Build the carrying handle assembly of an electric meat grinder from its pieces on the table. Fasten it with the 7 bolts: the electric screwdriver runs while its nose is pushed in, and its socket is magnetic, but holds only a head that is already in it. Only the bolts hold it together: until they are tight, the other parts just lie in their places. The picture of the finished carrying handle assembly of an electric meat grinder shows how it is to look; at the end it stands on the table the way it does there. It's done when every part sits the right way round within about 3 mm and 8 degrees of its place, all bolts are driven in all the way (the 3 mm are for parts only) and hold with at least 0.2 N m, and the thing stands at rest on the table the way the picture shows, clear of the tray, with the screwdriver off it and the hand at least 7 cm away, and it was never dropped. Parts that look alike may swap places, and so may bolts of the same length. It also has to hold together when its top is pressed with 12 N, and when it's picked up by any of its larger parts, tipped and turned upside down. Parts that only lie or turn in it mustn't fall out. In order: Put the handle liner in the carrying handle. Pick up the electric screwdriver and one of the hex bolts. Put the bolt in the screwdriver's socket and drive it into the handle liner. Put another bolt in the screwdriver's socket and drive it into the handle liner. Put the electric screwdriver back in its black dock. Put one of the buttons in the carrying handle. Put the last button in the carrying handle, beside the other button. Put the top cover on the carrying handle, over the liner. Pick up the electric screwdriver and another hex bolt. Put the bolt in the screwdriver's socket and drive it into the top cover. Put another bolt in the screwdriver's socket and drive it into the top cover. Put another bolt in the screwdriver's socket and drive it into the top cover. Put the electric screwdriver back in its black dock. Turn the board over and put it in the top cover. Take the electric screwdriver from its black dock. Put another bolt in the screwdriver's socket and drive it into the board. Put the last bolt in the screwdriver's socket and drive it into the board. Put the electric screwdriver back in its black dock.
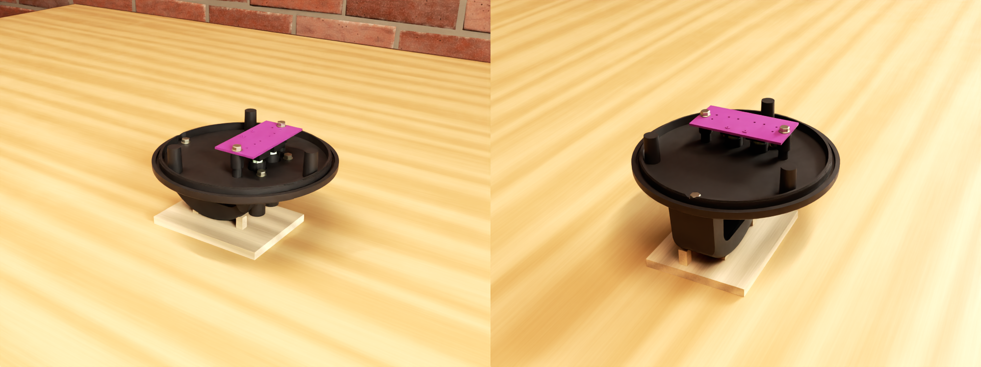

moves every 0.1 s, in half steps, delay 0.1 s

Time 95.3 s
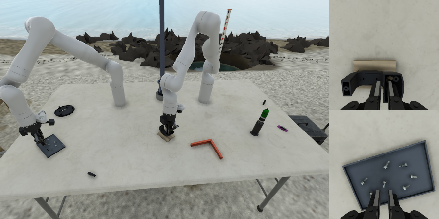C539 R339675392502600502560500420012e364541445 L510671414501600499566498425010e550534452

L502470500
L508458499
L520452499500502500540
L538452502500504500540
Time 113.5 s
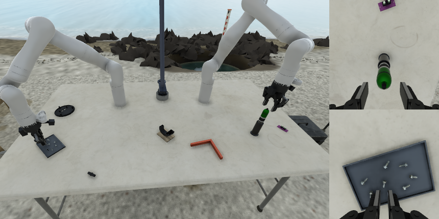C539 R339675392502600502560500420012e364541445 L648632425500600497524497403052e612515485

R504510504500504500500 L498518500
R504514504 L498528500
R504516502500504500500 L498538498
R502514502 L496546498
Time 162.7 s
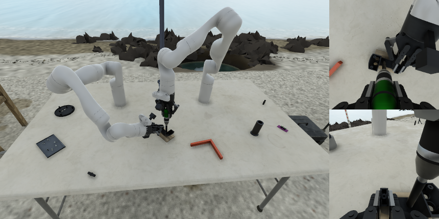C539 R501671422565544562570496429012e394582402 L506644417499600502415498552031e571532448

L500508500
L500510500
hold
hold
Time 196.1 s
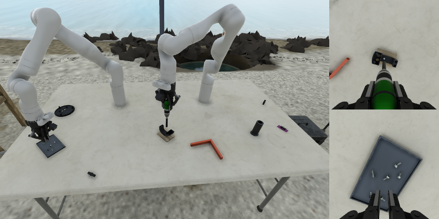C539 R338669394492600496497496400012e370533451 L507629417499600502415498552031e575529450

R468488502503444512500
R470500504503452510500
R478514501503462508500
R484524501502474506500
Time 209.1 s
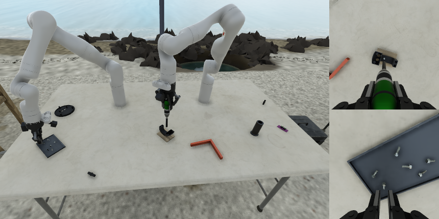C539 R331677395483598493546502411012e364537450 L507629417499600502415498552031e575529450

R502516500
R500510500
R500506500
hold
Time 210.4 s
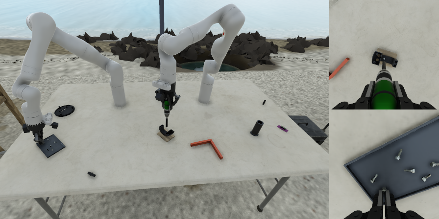C539 R332679395483598493546502411003e364538449 L507629417499600502415498552031e575529450

hold
hold
hold
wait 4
Re479508515
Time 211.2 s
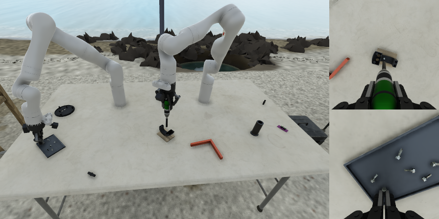C539 R331679395483598493546502411002e364538449 L507629417499600502415498552031e575529450

hold
hold
hold
hold
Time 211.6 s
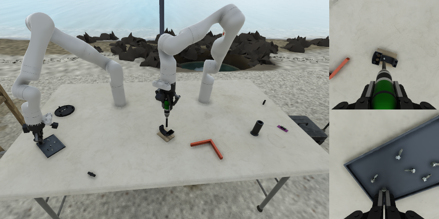C539 R331679395483598493545502411002e361539451 L507629417499600502415498552031e575529450

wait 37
R500500500
R500496500
R502484500
R506470498500500498500
R518462499502500494500
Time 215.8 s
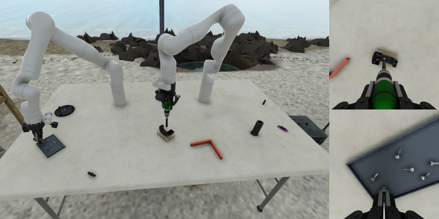C539 R332676395484598493546501411002e362537453 L507629417499600502415498552031e575529450

R534462500505502490500
R556464499505502484500
R576470499507502478500
R592478500510500473500
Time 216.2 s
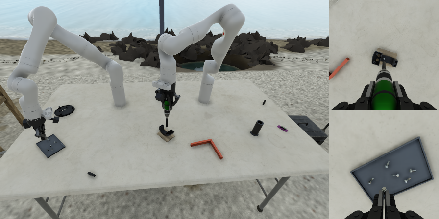C539 R341669395492600496545500411002e363535456 L507629417499600502415498552031e575529450

R604486500512500469500
R610490503512502467500
R612492503512502467500
R612490501512502467500
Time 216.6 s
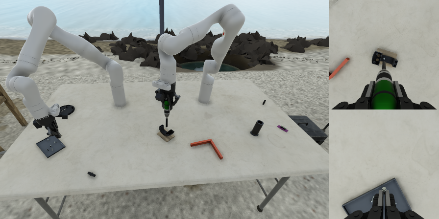C539 R363665396514599504544498410002e362535457 L507629417499600502415498552031e575529450

R612490499512502467500
R612490501514502467500
R612490501514502467500
R612488501512500469500
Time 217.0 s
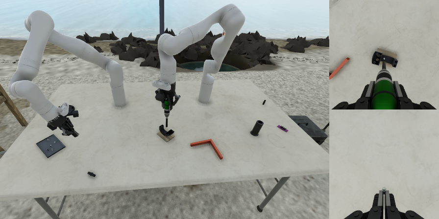C539 R390662396539591514541496409002e359541452 L507629417499600502415498552031e575529450

R612490501512500469500
R612490501512502467500
R612490501514502467500
R610488503514502469500 L496494500500496500500
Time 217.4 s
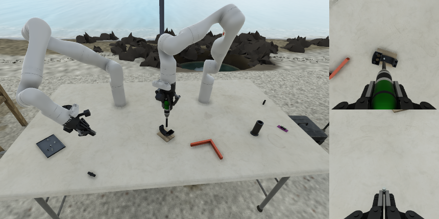C539 R411660396556580521540495408002e357546447 L507629417499600502415498552031e575529450

R610490503512502469500 L488486497500494500500
R608488503512502469500 L477476491500488500500
R606488503512502469500e495554458 L467468486500482500500
R608486501512500469500 L455456481500474500500
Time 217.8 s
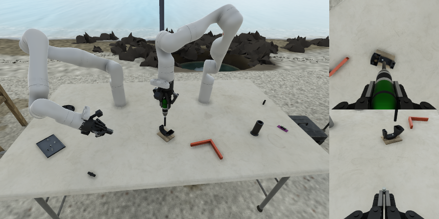C539 R437657397575561528538496408002e355558436 L502625415498600502410498544031e571530450

R608488501512500469500 L445446477500468502500
R604488500512502471500 L439446474500466502500
R600488504512502475500 L440452472500468500500
R592490510509502479500 L443466476498476500500
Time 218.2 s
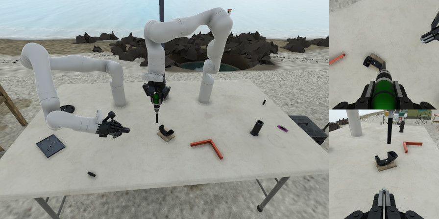C539 R460654397585541533537497407002e355571426 L490614409497600502402497521031e558534448

R581494511505502484500 L449480479498482500500
R563496512503502490500 L459494483498488500500
R549498513 L471502488500494500500
R532500508 L480502493
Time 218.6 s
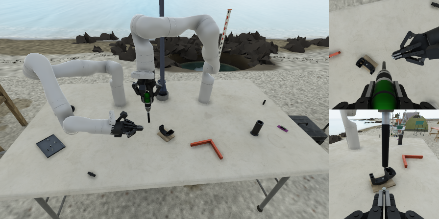C539 R473653400588533533537497407002e357577422 L482611406498600501401498512031e549539447

R518500507 L488502495
R506500502
R500500500500500500500
L500498500498498502500
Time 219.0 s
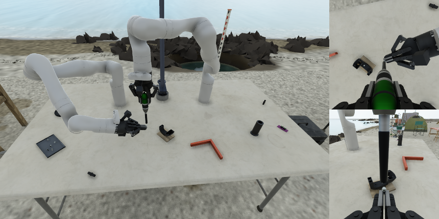C539 R477653401588533533536496407002e359577421 L479612405497600501401497512031e545542446

R500502500
L500498500500500500500
hold
hold
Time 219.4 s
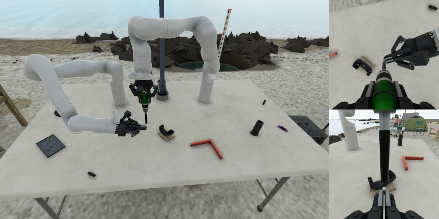C539 R477653401588533533536497407002e359578420 L479612405497600500401497511031e546541447

hold
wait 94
L500500500
L500504500
L500508500
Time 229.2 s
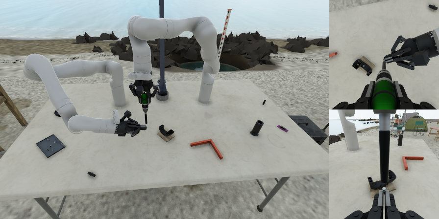C539 R477653401588533533536497407002e359578420 L479612405497600501401497511031e546541446

L500512500
L500516500
R500498500 L500516500
L500512498
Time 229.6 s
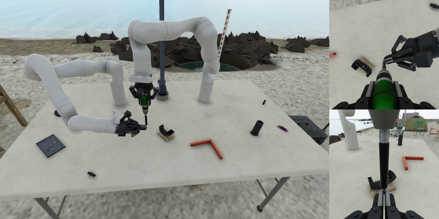C539 R477653401588533533536497407002e359578420 L479616405497600501401497511031e546541446

L500510498
L500514500
L500516500
L502514500
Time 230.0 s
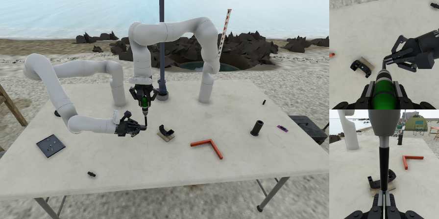C539 R476653401588534533536497407002e359577420 L479617405497600500401497511031e547541446

hold
L500510500
R500498500
L500508500
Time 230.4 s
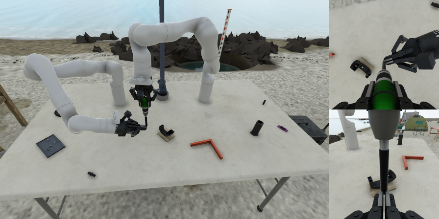C539 R477653401588533533536497407002e359577420 L479617405497600500401497511031e547541446

L500504500
L500498500
L500498500
L500498500
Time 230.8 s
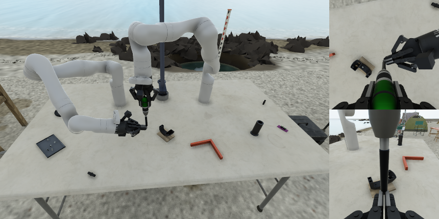C539 R477653401588533533536497407002e359578420 L479617405497600501401497511031e547542446

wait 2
R498500500
hold
Le493492512
L500500500
hold
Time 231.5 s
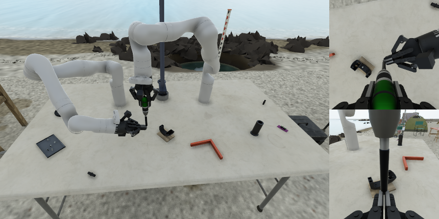C539 R477653401588533533536497407002e359578420 L479617405496600501401496511031e546540447

hold
hold
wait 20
R500500500500500500514
R500500500500500500504
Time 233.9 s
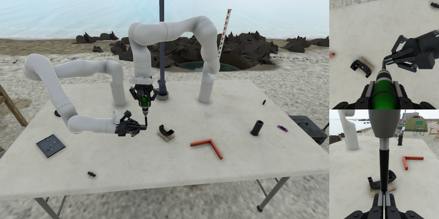C539 R477653401588533533536497407002e359578420 L479617405497600501401497511031e546540447

L500498500
L498494500
L502492502
L509494509
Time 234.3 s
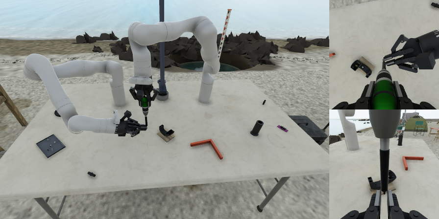C539 R477653401588533533536497407010e359578420 L479617405497600501401497511031e546541447

L521498513
L531504520
R504500500498496502534 L542516529
R518502501496492506500 L548524537
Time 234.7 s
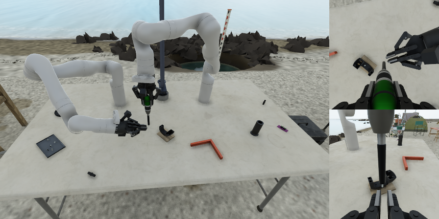C539 R477653401588533533536497407010e359578420 L483617408497600500401497511031e551537449

R536506502493486510500 L554528539
R554512503491480515500 L554534535
R572516506489474519500 L552540531
R588520509487470521500 L544540531
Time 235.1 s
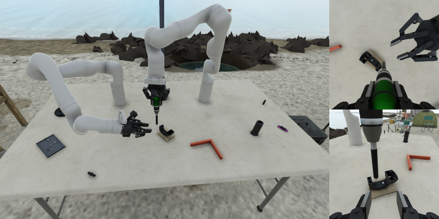C539 R484654401582541540546495411045e369574415 L494624416497600500401497511031e562529454

R591524514487468521500 L534540526
R581526511489472519500 L523540515
R565530510491478515500e612492477 L513538509500500500500
R550532507493486512500 L506532504
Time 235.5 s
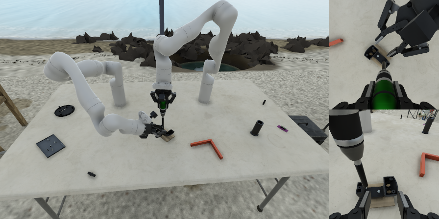C539 R505660405563557553566496425044e403570405 L502634421497600500401497511031e568526456

R535530510496492506500 L502524502
R519532509 L500516500
R512528507 L500508500
R508522506500500500500
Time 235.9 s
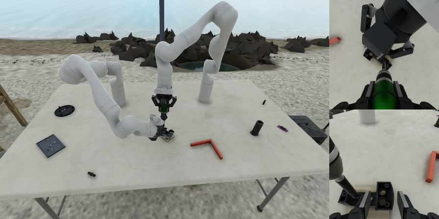C539 R512667407558560555571497429044e410573402 L503639422497600500401497511031e568527455

R504514504 L500500500
R502508502
R500504502500500500460
R500502500500500500460
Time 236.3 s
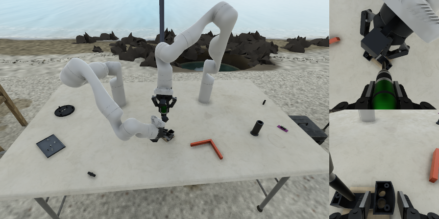C539 R513670408557560555571497429044e411574402 L503640422497600500401497511031e567527455

R500502500500500500460
R500500500500500500463
hold
hold
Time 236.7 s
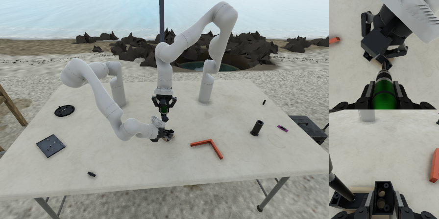C539 R513670408557560555571497429032e411574402 L503640422497600500401497511031e567527455

hold
R500502500
R500504500
hold
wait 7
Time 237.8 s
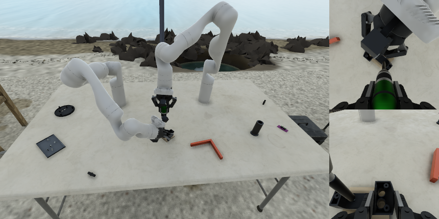C539 R513670408557560555571497429032e411574402 L503639422497600500401497511031e567527455

hold
hold
hold
hold
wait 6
